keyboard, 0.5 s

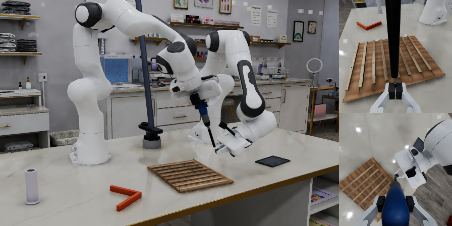R 133 212 1406, 39 82 41, 91 -29 -30, 34. L 214 414 1428, -86 46 -20, -23 0 97, 2. Camera 509, 0 17 98, 100 -1 0

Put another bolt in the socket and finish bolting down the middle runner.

R> d6 f14 w2 x34 L> r1
